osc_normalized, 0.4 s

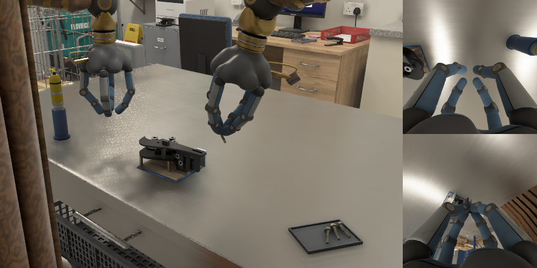R 483 -294 150, 3 26 -97, -78 61 14, 8, tips 0 -10 179, 11 2 179, 1 17 178, -17 -1 178. L 676 44 108, 0 0 -100, -23 97 0, 29, tips 0 24 179, 24 0 179, 0 -24 179, -23 1 179. Base. Camera -404 -375 488, 92 14 -37, 15 -99 1

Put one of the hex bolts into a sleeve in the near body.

[0.151, 0.258, 0.014, 0.235, 0.093, 0.376, 1.00, 0.000, 0.000, 0.000, 0.000, 0.000, 0.000, 0.000, 0.000, 0.000, 0.000, 0.000, 0.000, 0.000, 0.000, 0.000, 0.000, 0.000, 0.000, 0.71, 0.000, 0.000, 0.000, 0.000, 0.000, 0.000, 0.000, 0.000, 0.000, 0.000, 0.000, 0.000, 0.000, 0.000, 0.000]
